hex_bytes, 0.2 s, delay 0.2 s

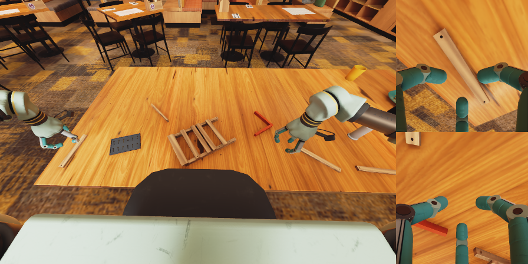R 388 503 301, 0 100 0, -88 0 -48, 45, tips 0 -31 147, 26 15 147, -26 15 147. L -616 538 335, 0 100 -1, 99 0 -13, 46, tips 0 31 133, 26 -16 132, -27 -15 133. Base. Camera 594, 0 81 59, 100 0 0

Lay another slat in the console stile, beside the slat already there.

800800800800800800AE08008008008008008008008008007E17F389A800800800ADB800800800800800800800800800800800800
